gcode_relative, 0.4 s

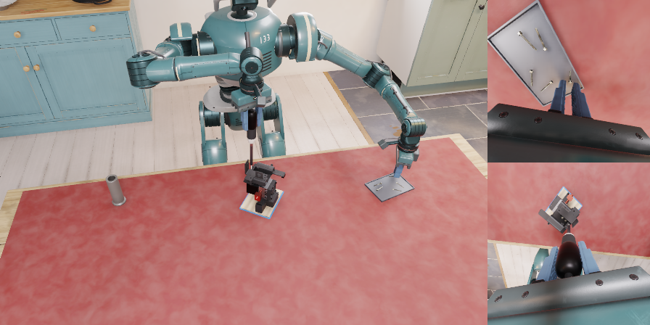R 401 -37 309, 0 0 -100, 34 -94 0, 34. L 423 500 29, -1 -1 -100, -90 43 0, 12. Base. Camera 1342 -214 1029, -73 12 -68, 17 99 -1

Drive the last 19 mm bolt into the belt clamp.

T1 G91 G1 X0.0 Y0.0 Z0.0 A0.0 B0.0 C0.0 S0.0
T2 G91 G1 X-0.6 Y0.2 Z-7.9 A0.3 B-0.4 C-0.3 S11.8
